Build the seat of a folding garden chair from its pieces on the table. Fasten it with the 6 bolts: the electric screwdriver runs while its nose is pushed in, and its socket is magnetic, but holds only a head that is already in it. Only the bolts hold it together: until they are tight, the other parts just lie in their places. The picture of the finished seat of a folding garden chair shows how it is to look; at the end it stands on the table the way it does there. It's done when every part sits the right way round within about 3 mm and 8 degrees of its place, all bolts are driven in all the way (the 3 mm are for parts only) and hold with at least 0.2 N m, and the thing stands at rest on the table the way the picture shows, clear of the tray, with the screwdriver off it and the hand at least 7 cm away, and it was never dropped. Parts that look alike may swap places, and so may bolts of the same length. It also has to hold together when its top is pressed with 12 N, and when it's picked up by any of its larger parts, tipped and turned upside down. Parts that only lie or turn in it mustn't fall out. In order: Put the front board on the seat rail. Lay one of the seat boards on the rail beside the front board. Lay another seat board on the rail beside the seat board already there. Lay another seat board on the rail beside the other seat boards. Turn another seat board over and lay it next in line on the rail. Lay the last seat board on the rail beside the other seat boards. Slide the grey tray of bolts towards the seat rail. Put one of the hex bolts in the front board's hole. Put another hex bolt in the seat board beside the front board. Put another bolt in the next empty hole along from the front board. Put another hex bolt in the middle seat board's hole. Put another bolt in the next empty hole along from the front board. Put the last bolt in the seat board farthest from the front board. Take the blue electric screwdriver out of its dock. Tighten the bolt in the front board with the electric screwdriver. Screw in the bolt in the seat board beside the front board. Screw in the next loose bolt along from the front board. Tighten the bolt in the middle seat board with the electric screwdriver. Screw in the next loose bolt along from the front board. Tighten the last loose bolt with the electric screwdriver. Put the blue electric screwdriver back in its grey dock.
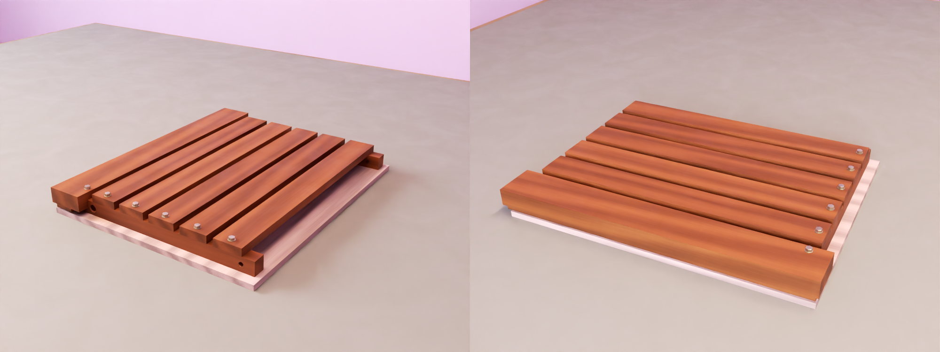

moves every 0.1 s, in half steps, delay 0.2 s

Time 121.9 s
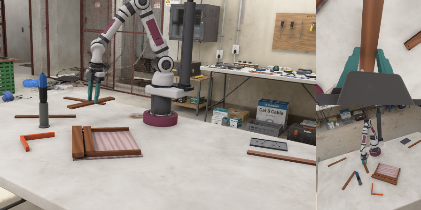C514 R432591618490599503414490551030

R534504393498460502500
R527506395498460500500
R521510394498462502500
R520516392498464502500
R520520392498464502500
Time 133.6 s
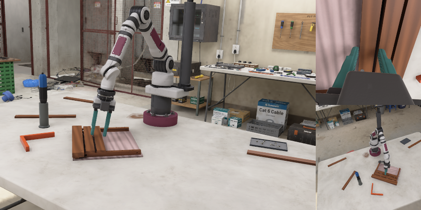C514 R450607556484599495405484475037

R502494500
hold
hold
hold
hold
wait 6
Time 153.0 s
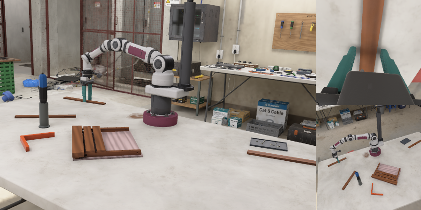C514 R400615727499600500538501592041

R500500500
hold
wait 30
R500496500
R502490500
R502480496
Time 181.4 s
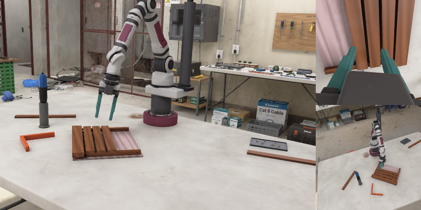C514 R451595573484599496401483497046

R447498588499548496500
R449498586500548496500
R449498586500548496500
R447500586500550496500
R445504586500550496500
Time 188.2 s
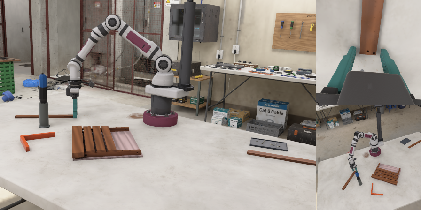C514 R404616644500600499479501598046

R500500500500500500496
hold
R500500500500500500497
hold
R500500500500500500497
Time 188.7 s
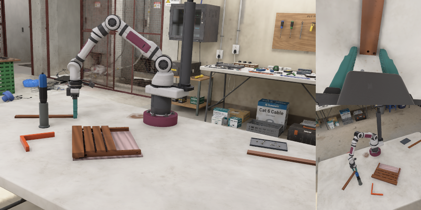C514 R404616644500600499479501598042

hold
R500500500500500500497
hold
R500500500500500500497
hold
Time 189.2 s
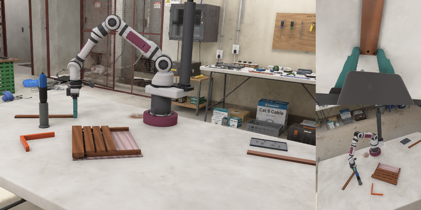C514 R404616644500600499479501598033

R500500500500500500497
hold
hold
R500500500500500500496
R500500500500500500509
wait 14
R500498502
R502494502
R500484502
R500472500
R498458498
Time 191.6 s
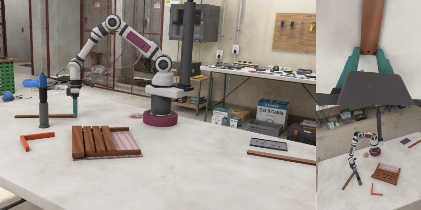C514 R404616644500600499479501598030

R500444496
R498430498
R498420498
R496416500
R494412499
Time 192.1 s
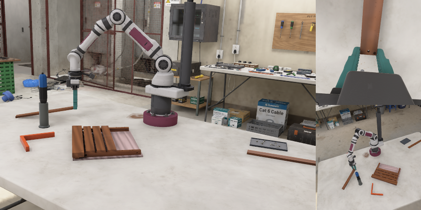C514 R404603643499600499479500598030

R492410499
R490408501
R488408499
R488410497
R485410494
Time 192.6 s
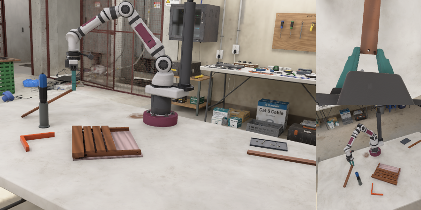C514 R402579643499600500480500598030

R483408492
R487412492
R495418495499500496500
R513428496499500490500
R537440495500500484500
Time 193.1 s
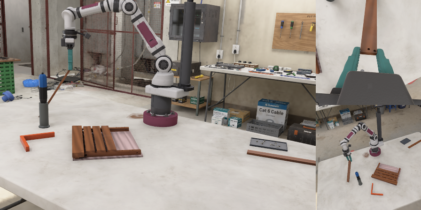C514 R399555642500600500480500598030

R560454489503500476500
R579468484504500468500
R589478481504500464500
R593486481505500462500
R593492481505500460500
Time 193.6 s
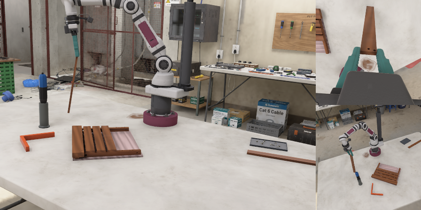C514 R410540640516599501480502598030

R594498478507500461500
R592506477509500463500
R585514480508500467500
R570520485506500470500
R552522486505500478500
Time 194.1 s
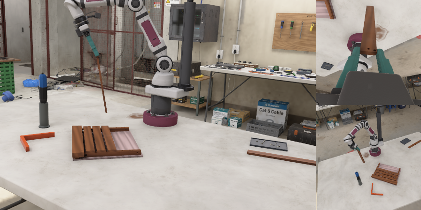C514 R434538635546588507481502598030

R532522490504500486500
R515518496
R504510499
R500504500
hold
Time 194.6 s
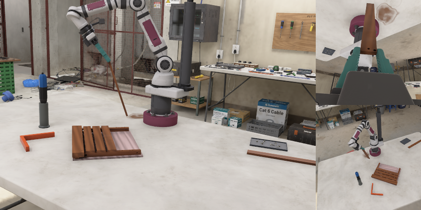C514 R447544632560579511481501598030

hold
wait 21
R502502500
R500506500
R500514500
R500520500
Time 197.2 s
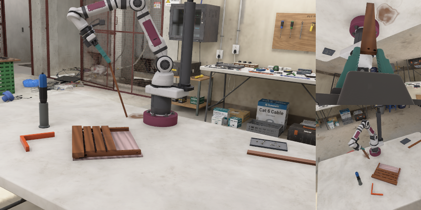C514 R447545632560579511481501598030

R490522499
R478524497
R459530493499500506500
R439536486499500512500
R427544485496500520500
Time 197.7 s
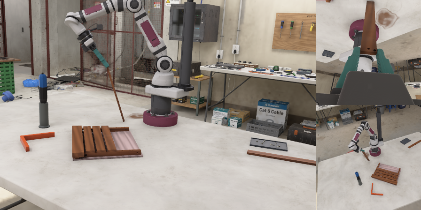C514 R443550631560579511481501598030

R423552484495500526500
R425558487494500530500
R429562485494500530500
R431564485494502530500
R431566487494502531500
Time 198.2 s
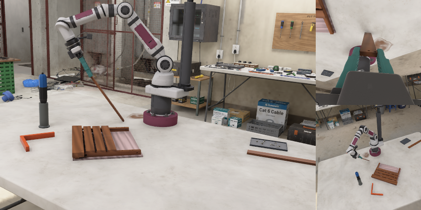C514 R424563627545589508481501598030

R435570490494500531500
R441576491494500531500
R449578492494500530500
R455580490494500530500
R463582489495500528500
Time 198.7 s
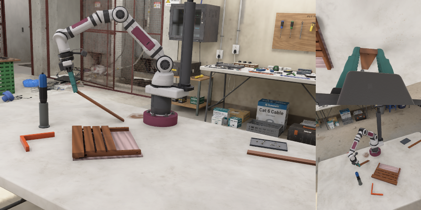C514 R408582624521598503481501598030

R473582491497500526500
R479576493498500520500
R486568496499500512500
R490556499499500508500
R492546501
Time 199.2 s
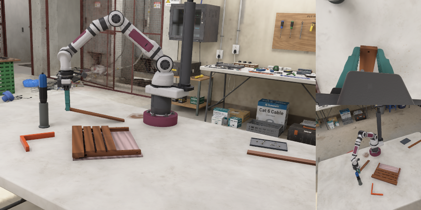C514 R400603622502600500481501598030

R494536501
R496530501
R498522502
R498514502
hold
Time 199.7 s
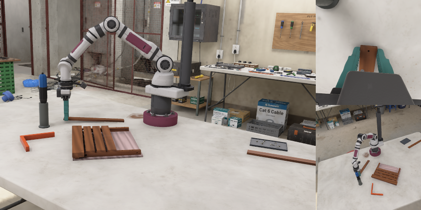C514 R399614622500600499481501598030

hold
R500500500
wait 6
R500500500500500500515
hold
hold
hold
hold
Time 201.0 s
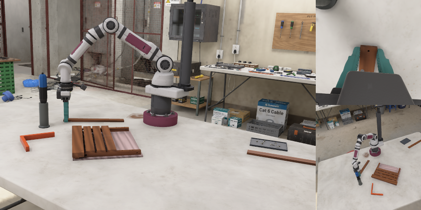C514 R398615622500600499481501598033

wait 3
R502498500
R502488500
R500478500
R500478500
R500482500
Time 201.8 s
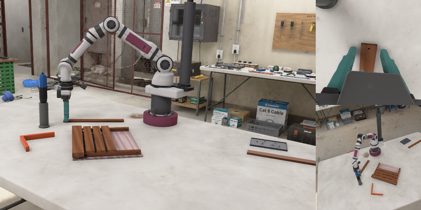C514 R398614622500600499481501598045

R500490500
hold
hold
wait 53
R500496500
R500492500
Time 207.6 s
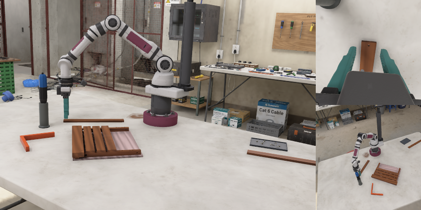C514 R398611622500600499481501598045

R504484500
R516474504
R533468506
R555470511
R573478515
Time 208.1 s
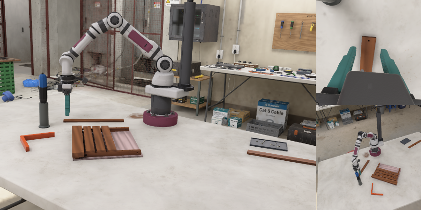C514 R401606623499600499481501598045

R589492515
R593506514
R585518515
R567528514
R545532510
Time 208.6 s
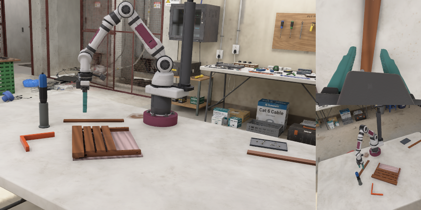C514 R422604626499600499481501598045

R525530507
R510522503
R502512500
hold
R500502500
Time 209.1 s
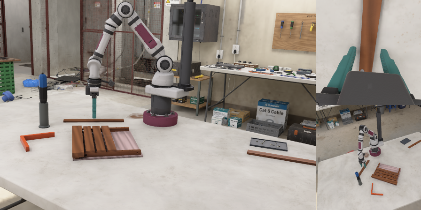C514 R430611628500600499481501598045

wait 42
R500502500
R500506498
R500510498500502500500
R502516500
R502516500
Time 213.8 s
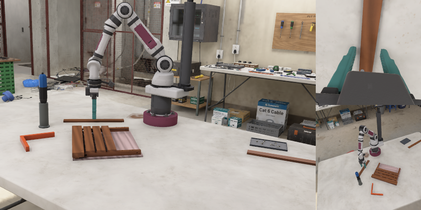C514 R430612628500600499481501598045

R500512500
R500508500
hold
hold
R500500500500500500460
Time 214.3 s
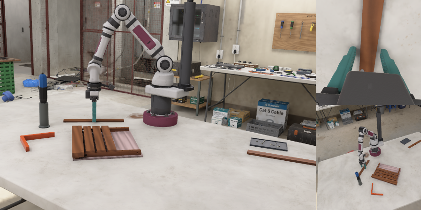C514 R430615628500600499482501598045

R500500500500500500460
R500500500500500500460
hold
R500500500500500500469
hold
hold
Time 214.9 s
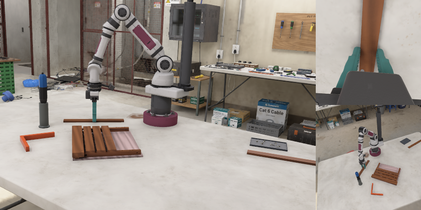C514 R430615628500600499482501598030

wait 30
R500496500
R500490500
R502480496500498500500
R505466489500492500500
R507458475500484500500
R514456453502470502500
R520458434502458502500
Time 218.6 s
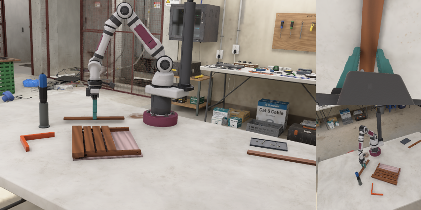C514 R431611627499600499479501598030

R526464423502450502500
R529470417501448504500
R533474415501446504500
R535478416502446502500
R537482416502444502500
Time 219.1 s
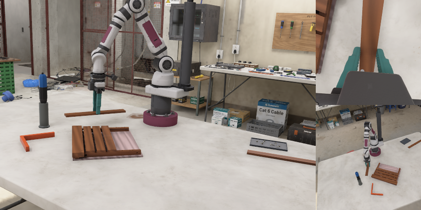C514 R437600610495600502444496583030

R537488416501444504500
R539494416501446504500
R541498418501446504500
R545504417500446504500
R551508418500446502500
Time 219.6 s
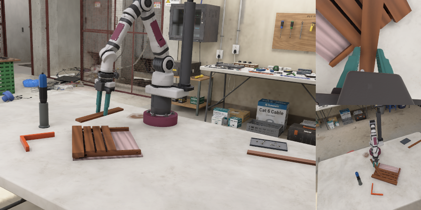C514 R448596589490599502411490545030

R556508422502446502500
R557512429501446504500
R555520432500450504500
R546528441500460502500
R529536461500474502500
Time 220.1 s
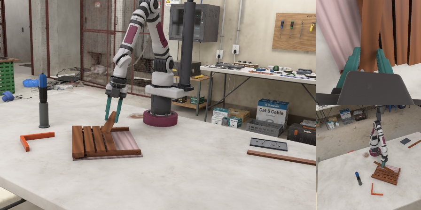C514 R462598569485599499401485497030

R515536480498486500500
R507528493498494500500
R502516498
hold
hold
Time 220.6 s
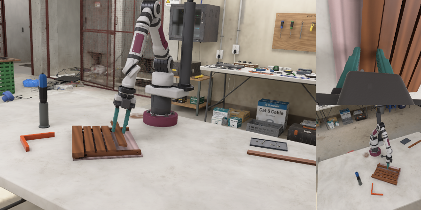C514 R469606560483599496404483476030

R500500500
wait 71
R500502500
R500504500
R498508500
R498510502
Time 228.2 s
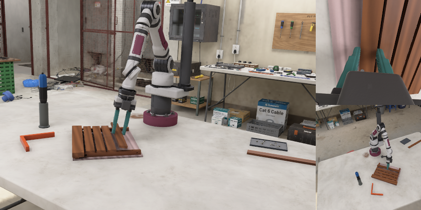C514 R469607561483598496405483476030

R498510502
hold
R500502500500500500515
R500502500500500500507
hold
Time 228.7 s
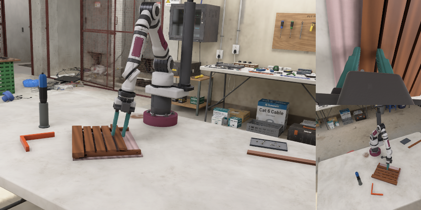C514 R469609561483599496405483476030

hold
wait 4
R498500500
R496500500
R494500499
hold
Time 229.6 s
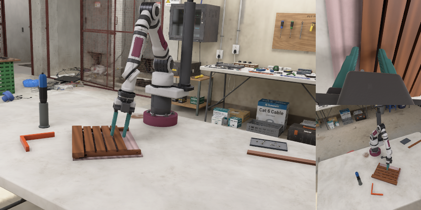C514 R468609561483599496405483476037

R496498498
hold
hold
hold
hold
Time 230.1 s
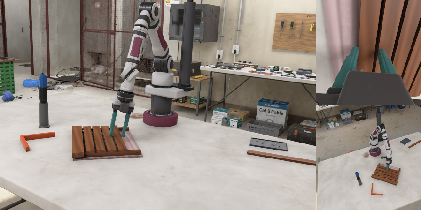C514 R468609560484599496404483476037

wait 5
R500500500
hold
R500498500
R502494500
R504488500
R504480502
R504480502
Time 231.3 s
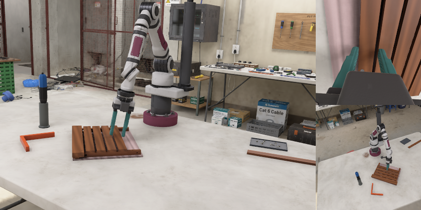C514 R468608561483598495405483476037

R502484502
R502492502
R500496500
hold
hold
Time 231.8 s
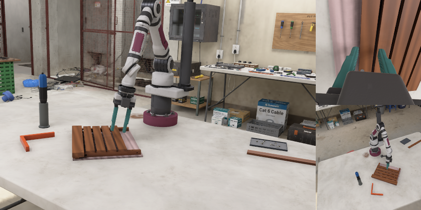C514 R469605561483598496405483476037

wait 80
R500496500
R502488498500500500509
R513476494500496500500
R528468485498494500500
R550470474498488498500
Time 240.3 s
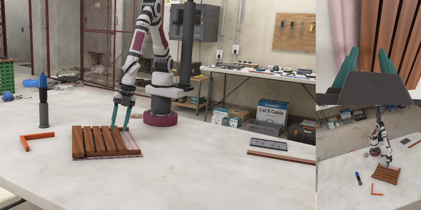C514 R469603561483598495405483476044

R569476464499484496500
R584482458499480494500
R594490455497480494500
R598492458497480494500
R598488462497478494500
